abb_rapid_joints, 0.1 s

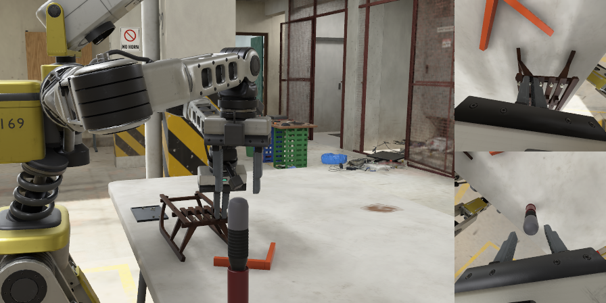R joints 133 86 -122 127 -81 97 -19, 312 -345 249, 0 0 -100, 87 -50 0, 56. L joints 85 -4 -103 85 -97 94 -11, 382 -34 105, 6 29 -95, -98 18 -1, 6. Torso joints 406. Base. Camera 22 -1134 447, 32 93 -16, 95 -32 0
T_ROB_R: MoveAbsJ [133.2,85.9,-121.7,127.3,-80.8,97.4,-19.0], vmax, fine, tool0;
T_ROB_R: g_MoveTo 55.9;
T_ROB_L: MoveAbsJ [85.4,-3.6,-103.1,84.6,-97.3,93.9,-11.1], vmax, fine, tool0;
T_ROB_L: g_MoveTo 6.2;
Set_torso [405.5];
Set_base [0.0,0.0,0.0];

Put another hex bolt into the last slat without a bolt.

T_ROB_R: MoveAbsJ [133.2,86.0,-121.7,127.3,-80.8,97.4,-19.0], vmax, fine, tool0;
T_ROB_L: MoveAbsJ [85.2,-1.2,-102.3,87.0,-97.8,91.7,-11.0], vmax, fine, tool0;
T_ROB_L: g_MoveTo 4.8;
